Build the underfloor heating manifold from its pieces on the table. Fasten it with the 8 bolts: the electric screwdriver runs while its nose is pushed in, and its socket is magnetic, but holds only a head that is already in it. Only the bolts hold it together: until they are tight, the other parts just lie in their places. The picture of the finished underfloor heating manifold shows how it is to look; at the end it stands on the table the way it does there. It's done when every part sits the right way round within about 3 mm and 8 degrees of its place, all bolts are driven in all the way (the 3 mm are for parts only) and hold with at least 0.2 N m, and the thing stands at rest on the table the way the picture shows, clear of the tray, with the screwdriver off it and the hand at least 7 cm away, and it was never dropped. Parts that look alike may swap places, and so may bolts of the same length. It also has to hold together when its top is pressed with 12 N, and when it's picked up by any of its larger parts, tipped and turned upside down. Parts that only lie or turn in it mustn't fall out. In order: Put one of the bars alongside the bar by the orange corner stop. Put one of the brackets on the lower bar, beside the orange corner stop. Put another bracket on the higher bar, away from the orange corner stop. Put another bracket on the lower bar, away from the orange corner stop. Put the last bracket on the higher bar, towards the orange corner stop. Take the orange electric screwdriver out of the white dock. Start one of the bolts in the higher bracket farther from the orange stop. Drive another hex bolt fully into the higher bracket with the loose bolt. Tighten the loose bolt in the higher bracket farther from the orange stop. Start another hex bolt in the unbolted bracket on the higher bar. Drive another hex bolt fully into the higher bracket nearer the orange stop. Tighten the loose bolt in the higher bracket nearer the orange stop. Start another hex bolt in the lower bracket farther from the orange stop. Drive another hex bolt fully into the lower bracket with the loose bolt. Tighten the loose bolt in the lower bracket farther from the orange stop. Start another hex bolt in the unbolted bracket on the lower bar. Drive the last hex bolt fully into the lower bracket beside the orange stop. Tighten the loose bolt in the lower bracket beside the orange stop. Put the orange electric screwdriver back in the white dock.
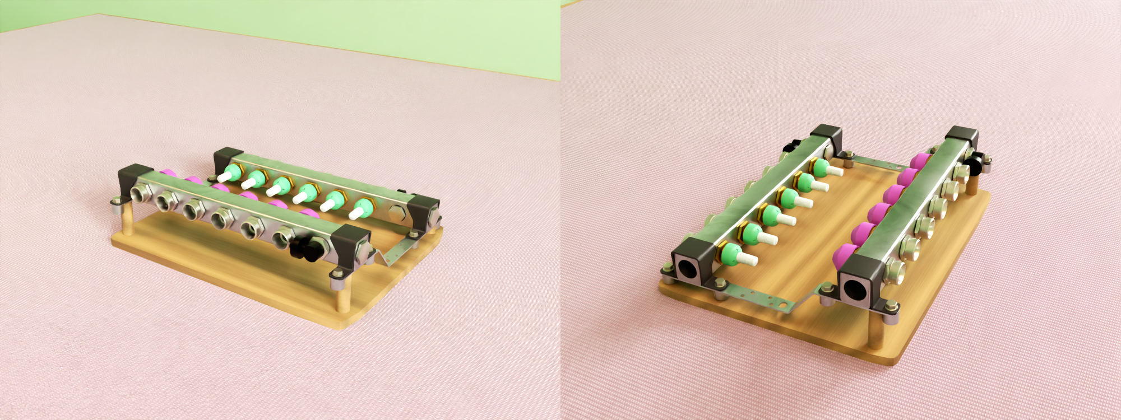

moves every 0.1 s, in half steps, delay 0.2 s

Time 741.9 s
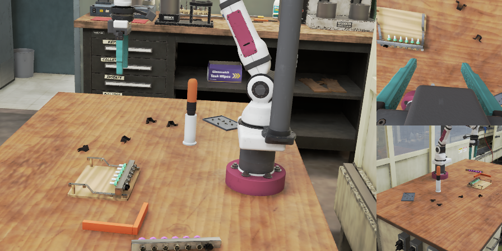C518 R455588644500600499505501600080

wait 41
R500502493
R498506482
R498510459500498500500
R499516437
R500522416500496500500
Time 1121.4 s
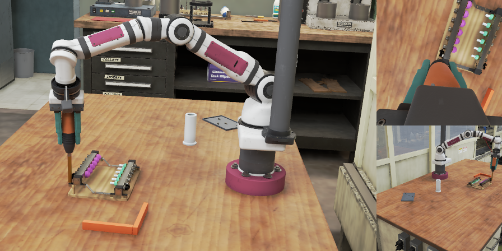C518 R428622583496596528599500512032

R500506500
hold
R500506500
hold
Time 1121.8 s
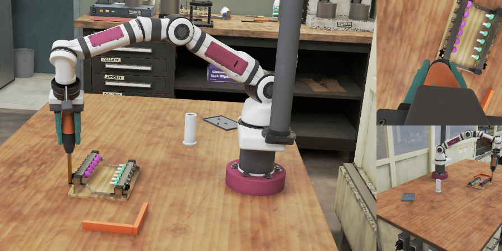C518 R428622583496596528599500512032

R500506500
hold
R500506500
hold
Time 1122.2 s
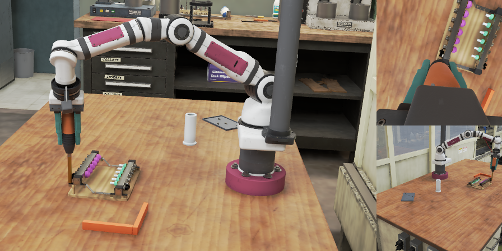C518 R428622583496596528599500512032

R500506500
hold
R500506500
hold
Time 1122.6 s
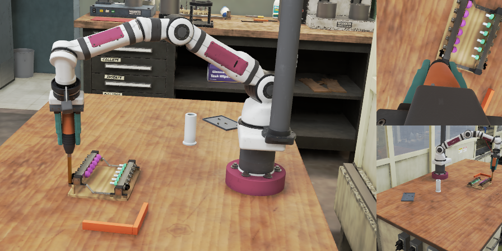C518 R428623583496596528599500512032

R500508500
hold
hold
hold
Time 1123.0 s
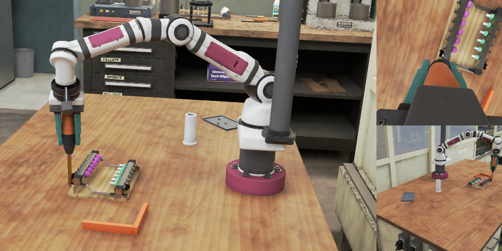C518 R428623583496596528599500512032

hold
hold
hold
hold
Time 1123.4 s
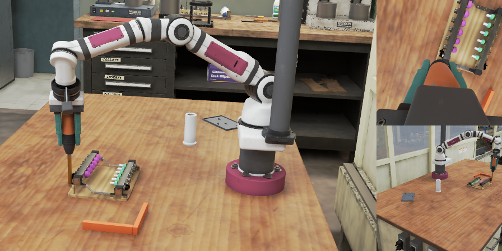C518 R428623583496596528599500512032

hold
hold
R500504500
R500502500
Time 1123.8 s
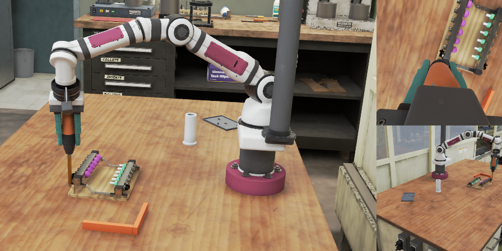C518 R428623583496596528599500512032

R500498500
R500498500
hold
R500500500
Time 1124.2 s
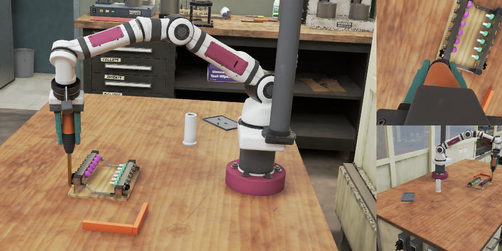C518 R428622583496596528599500512032

hold
hold
hold
hold
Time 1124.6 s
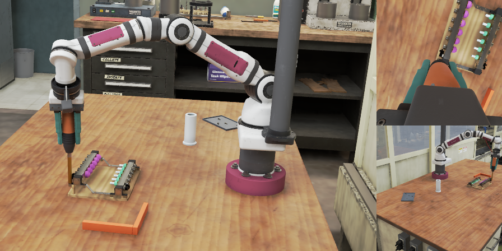C518 R428622583496596528599500512032

hold
hold
hold
hold
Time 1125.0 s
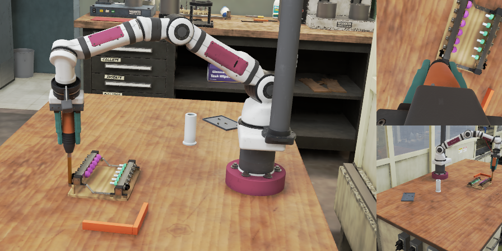C518 R428622583496596528599500512032

R500500500500498500500
R500498500500494500500
R500496500500492500500
R500494500500492500500
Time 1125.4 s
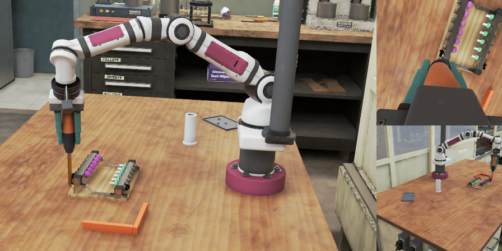C518 R428622583495596528599500514032

hold
R502492499500500500500
R502492499500504500500
R502492499
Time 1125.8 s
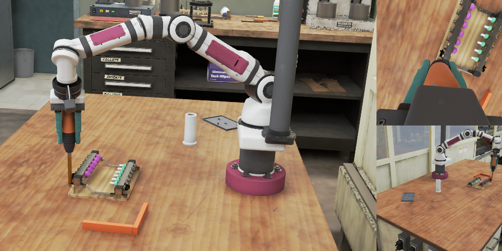C518 R428621583495596528598501517032

R500494500500502500500
R500496500500502500500
hold
hold
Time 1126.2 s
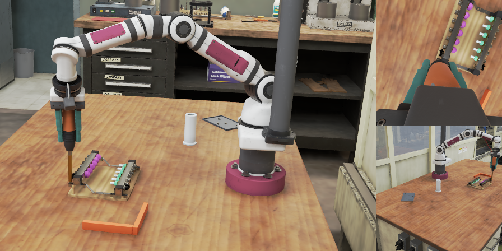C518 R428621582495596528599500515032

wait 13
R500492500
R498486501
R500476500
R503466501
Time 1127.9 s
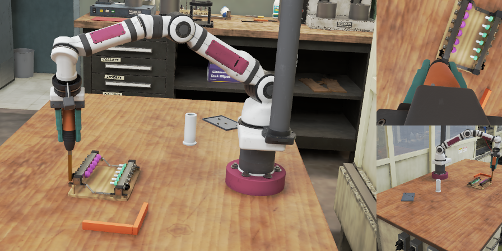C518 R428619583495596528599501515032

R513466499
R525476499
R536488497
R542500496
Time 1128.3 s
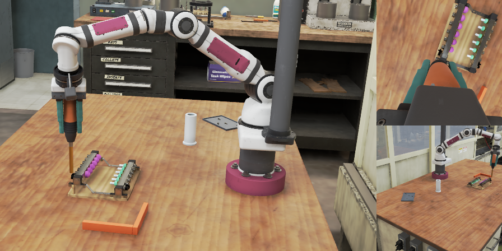C518 R430614583495596528599501515032

R536510497
R522518498
R511524498
R504526500
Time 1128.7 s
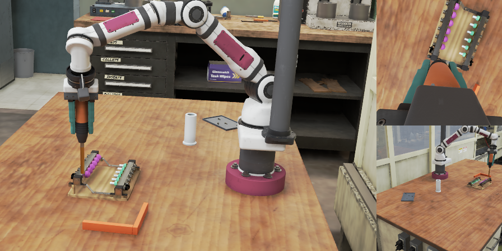C518 R437616582495596528599501515032

R500520500
R500512500
R500508500
R500508500
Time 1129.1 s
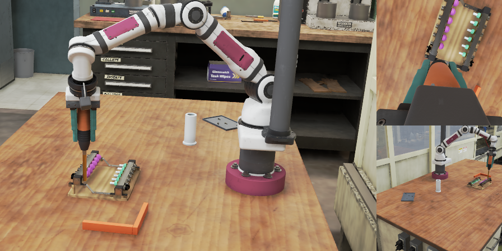C518 R438620582495596528599500515032

R500506500
R500506500
R500508500
R498510501
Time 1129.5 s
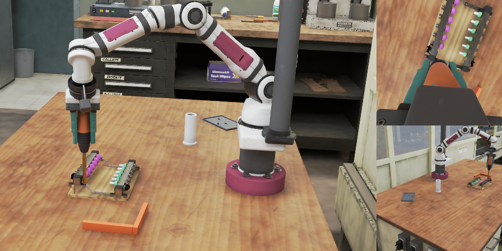C518 R438621582495596528599501515032

R500510500
R500512500
hold
hold
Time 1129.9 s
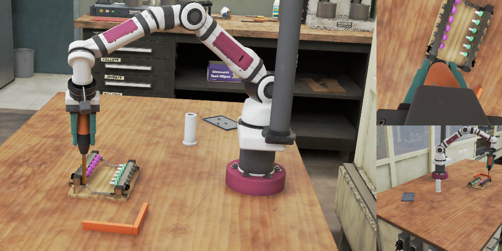C518 R437622582495596528599501515032

hold
hold
hold
R501508502
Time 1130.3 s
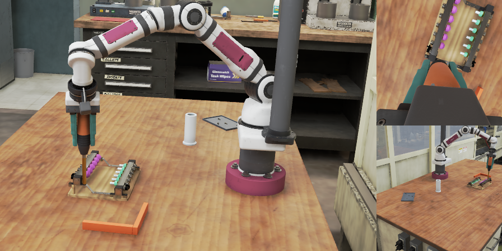C518 R437623582495596528599501515032

hold
hold
hold
hold
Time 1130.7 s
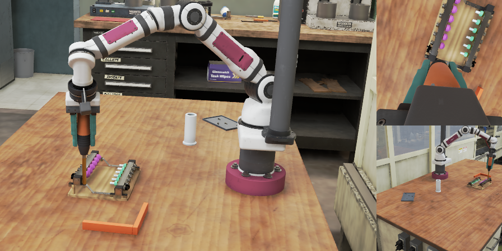C518 R437623582495596528599501515032

hold
hold
hold
hold
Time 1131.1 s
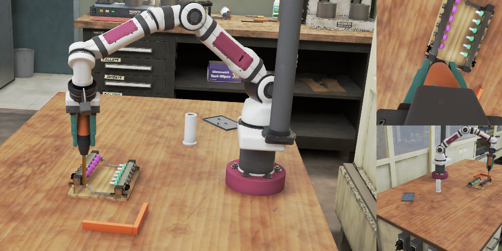C518 R437623582495596528599501516032

hold
hold
hold
hold
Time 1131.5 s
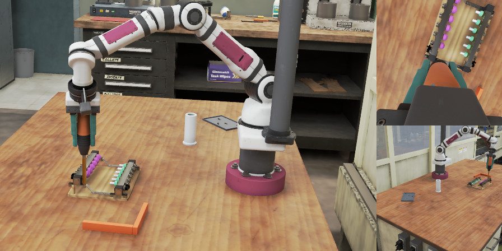C518 R437623582495596528599501515032

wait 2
R500504500
R500500500
R500498500
R502498499
R500500500500496500500
R500498500500492500500
R500498500500492500500
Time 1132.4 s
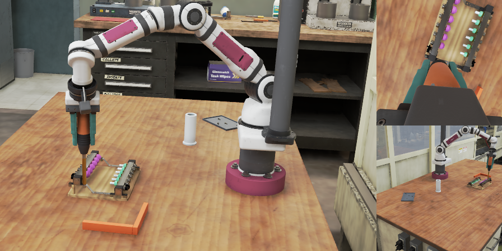C518 R437622582495596528599501515032

R500496500500494500500
R500494500
R500492500499502498500
R499492498
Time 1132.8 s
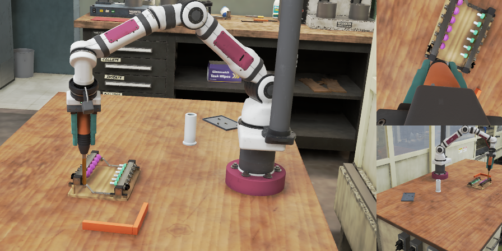C518 R437622582493596528598501520032

R499494498500504500500
R500496500
hold
hold
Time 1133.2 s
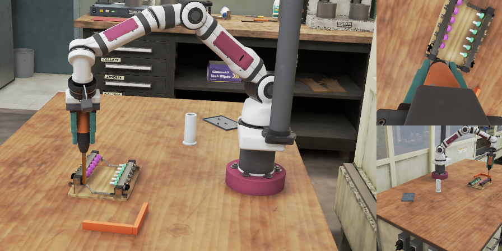C518 R437621582495596528598500518032

hold
R500498500
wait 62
R500496500
R500492500
R501484502
R499474506
